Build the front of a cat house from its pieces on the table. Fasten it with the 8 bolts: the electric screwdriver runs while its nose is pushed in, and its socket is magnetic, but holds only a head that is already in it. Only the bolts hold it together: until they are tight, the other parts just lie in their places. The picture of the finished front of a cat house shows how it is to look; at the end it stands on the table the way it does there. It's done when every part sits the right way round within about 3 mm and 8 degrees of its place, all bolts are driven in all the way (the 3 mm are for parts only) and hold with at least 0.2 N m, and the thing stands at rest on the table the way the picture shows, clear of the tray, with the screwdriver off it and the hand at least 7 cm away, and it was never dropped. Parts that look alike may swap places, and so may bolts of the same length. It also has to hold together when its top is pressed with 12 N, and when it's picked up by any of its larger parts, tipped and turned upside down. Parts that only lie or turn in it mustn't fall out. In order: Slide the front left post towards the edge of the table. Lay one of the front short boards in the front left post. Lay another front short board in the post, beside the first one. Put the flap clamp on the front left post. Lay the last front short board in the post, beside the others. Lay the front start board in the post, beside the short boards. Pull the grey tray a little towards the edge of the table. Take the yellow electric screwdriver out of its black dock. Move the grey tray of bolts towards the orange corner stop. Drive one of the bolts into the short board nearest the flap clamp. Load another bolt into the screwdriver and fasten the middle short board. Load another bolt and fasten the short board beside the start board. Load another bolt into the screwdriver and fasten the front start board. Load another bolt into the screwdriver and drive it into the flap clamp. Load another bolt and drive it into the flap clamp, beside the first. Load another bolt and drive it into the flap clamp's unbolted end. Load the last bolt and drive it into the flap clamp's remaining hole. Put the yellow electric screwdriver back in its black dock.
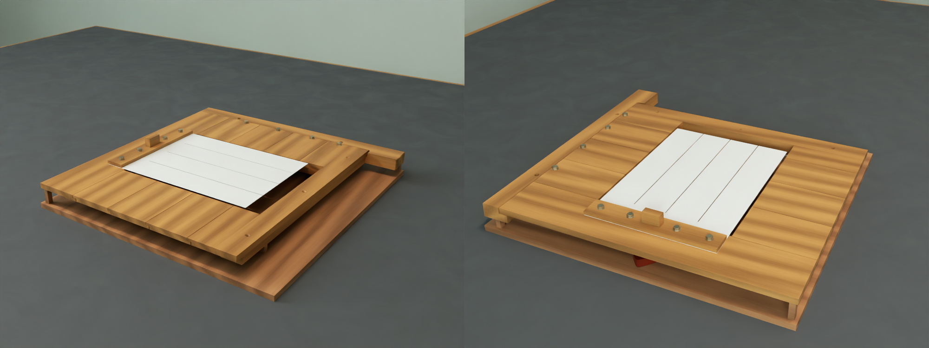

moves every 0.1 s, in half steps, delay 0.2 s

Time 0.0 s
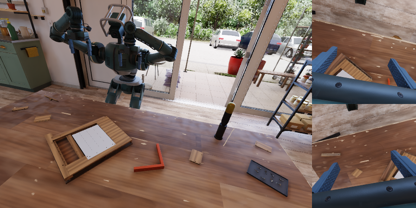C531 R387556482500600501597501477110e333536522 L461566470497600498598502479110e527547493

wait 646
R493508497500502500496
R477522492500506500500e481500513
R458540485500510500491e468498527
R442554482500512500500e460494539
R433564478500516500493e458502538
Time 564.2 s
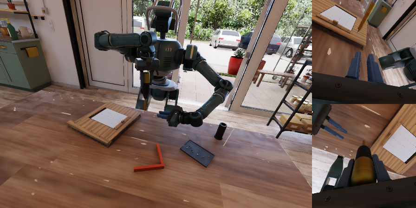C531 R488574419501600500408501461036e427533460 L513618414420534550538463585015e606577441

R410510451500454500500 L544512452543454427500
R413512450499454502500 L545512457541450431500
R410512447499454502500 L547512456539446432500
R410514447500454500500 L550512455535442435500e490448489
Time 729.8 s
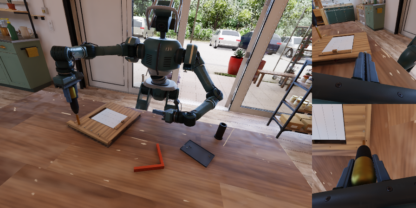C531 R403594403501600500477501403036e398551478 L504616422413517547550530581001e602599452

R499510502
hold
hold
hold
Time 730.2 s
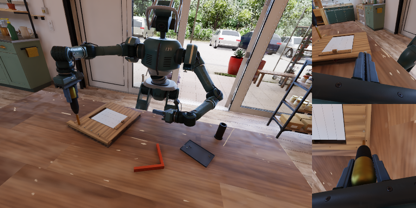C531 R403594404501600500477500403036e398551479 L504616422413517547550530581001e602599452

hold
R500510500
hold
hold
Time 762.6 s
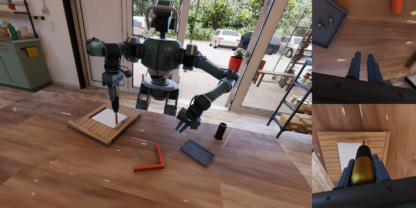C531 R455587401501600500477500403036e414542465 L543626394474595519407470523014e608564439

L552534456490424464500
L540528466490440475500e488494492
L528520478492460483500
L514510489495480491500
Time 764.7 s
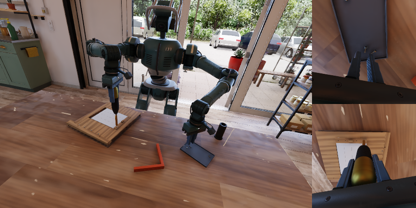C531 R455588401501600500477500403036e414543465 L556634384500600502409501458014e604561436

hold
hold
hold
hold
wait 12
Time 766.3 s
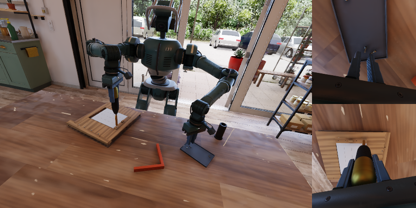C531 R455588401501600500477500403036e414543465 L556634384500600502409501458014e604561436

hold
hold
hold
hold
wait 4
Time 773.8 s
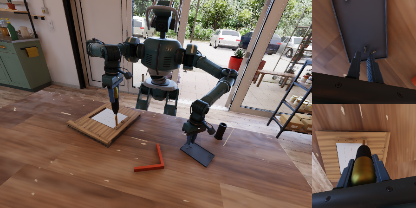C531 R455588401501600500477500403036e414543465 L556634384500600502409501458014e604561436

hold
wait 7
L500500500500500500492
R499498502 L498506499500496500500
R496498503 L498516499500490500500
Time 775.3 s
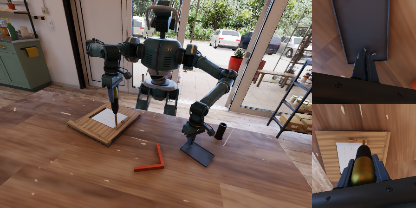C531 R454588401501600500477500403036e414543465 L556637384500600502411501454003e604563436

R500502500 L504500491
R500504500 L505498489
L506500492
L506500492
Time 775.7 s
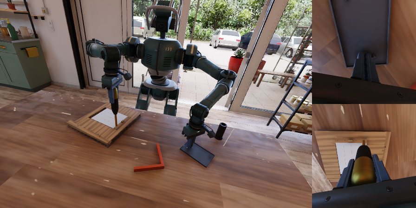C531 R454590401501600500477500403036e414544465 L557638383500600502412501453003e603563436

L505500489
L505498489
hold
L501500498500500500505
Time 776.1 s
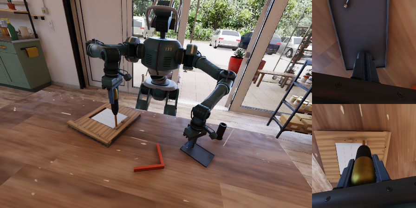C531 R454590401501600500477500403036e414544465 L558638381500600502412501453003e602563435

L500500500
hold
L499500502
L498500504
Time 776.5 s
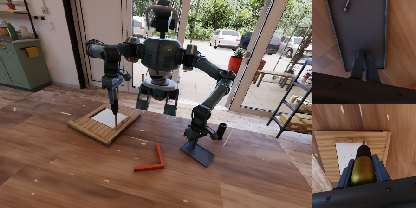C531 R454590401501600500477500403036e414544465 L558638380500600502412501453007e601564435

L498502504
L501506503
hold
L500502500500500500503
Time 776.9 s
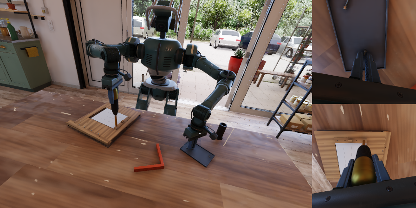C531 R454590401501600500477500403036e414544465 L558638381500600502412501453007e602564435

L500500500500500500503
L500500500500500500497
hold
hold
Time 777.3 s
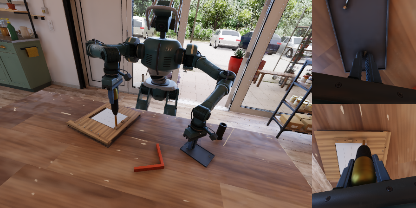C531 R454590401501600500477500403036e414544465 L558639381500600502412501453005e602564435

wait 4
L501500498
L502500496
L502502496
L502504496
L501504498
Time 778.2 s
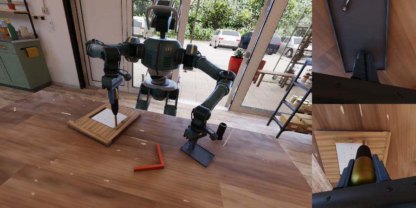C531 R454590401501600500477500403036e414544465 L558639380500600502412501453003e601564435

L500502500500500500495
hold
hold
hold
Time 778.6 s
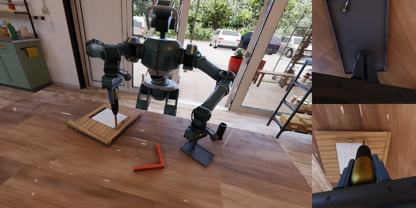C531 R454590401501600500477500403036e414544465 L558639380500600502412501453003e601564435

hold
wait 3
Re502530496 Le506560516
hold
hold
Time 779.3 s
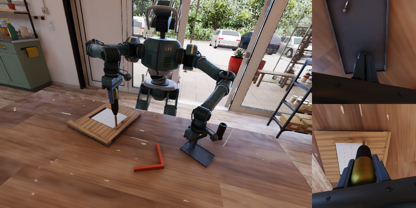C531 R454590401501600500477500403036e414544465 L558639380500600502412501453001e601564435

hold
hold
R502500501 L502494501
R502506501 L501476503500504500500
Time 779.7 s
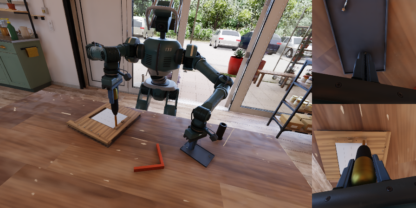C531 R454590401501600500477500403036e414548465 L558639380500600502412501453001e601572437

R500512500 L489456508501518507500
R500512500 L470452526507546519500
R501512498 L455458541511572529500
R501512498 L445466547509586537500
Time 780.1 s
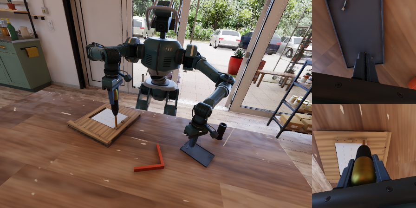C531 R454591401501600500477500403036e414548465 L557633381497600503408499461001e603570437

L441472550505590542500
L442476552498586546500
L440478552495582548500
R502510501 L441480550491578553500
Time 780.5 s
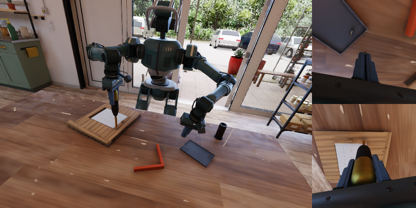C531 R454592401500600500477501403036e414549465 L546627389476596516406473520001e606570439

L440482547486576558500
L446486545483570560500
R500510500 L449490542480564561500
L451490543475560563500
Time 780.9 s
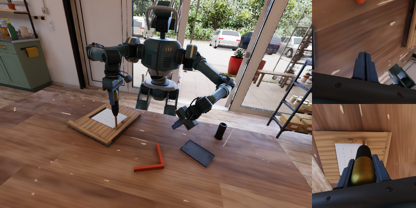C531 R454592402500600500477500403036e414549465 L535624397456586527440450563001e607575441

L451488543469556565500
L450484545466554568500
R500510500 L450482545465548570500
L447484546462542573500
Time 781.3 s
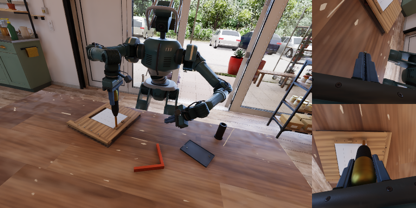C531 R454592402500600500477500403036e414549465 L522622407433564538505453588001e607583444

R498510499 L448486544459536574500
L453488544456530574500
L460488539460522567500
L467492533467516555500
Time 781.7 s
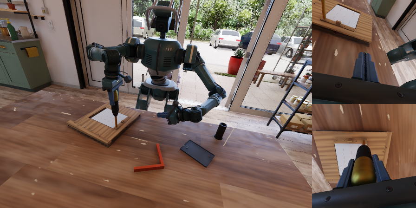C531 R454592401500600500477500403036e414549465 L510618416419537545546493588001e604594449

L477494520478508538500
L489498508489504519500
R500510500 L496500503
R499510502
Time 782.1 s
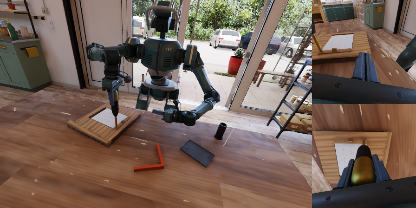C531 R454592401501600500477500403036e414549465 L504616422414517547551529581001e600603454

hold
R500510500
hold
hold
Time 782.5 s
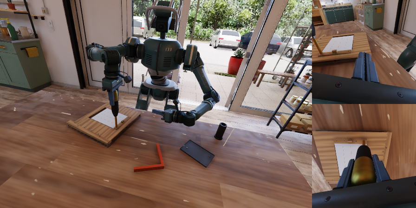C531 R454593402501600500477500403036e413549465 L504616422414517548551530581001e599604454

R500510500
R499510502
hold
hold
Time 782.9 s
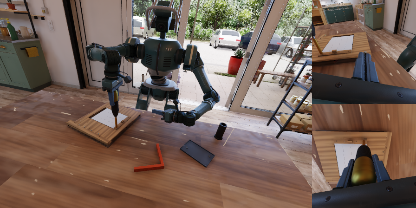C531 R454593402500600500477500403036e414549465 L504616422414517548551530581001e599604454

hold
hold
hold
hold
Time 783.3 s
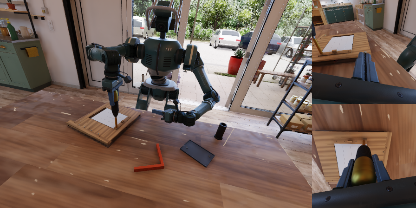C531 R454593402501600500477500403036e413549465 L504616422414517548551530581001e599604454

hold
hold
hold
hold
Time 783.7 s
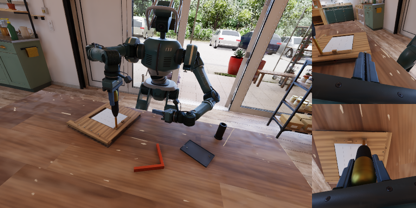C531 R454593402501600500478500403036e413549465 L504616422414517548551530581001e599604454

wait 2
R500506500
R500500500
R500496500
R500498500500496500500
hold
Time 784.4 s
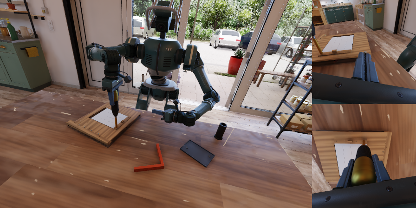C531 R454593402501600500477500403036e414549465 L504616422414517548551530581001e599604454

R500500500500496500500
R500496500
R498488499
R500482500
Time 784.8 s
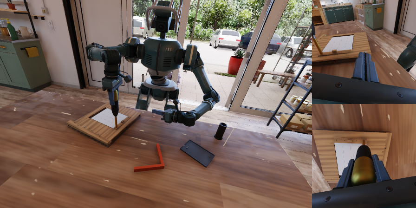C531 R454592402501600500480500402036e414549465 L504616422414517548551530581001e599604454

R500482500
hold
hold
hold
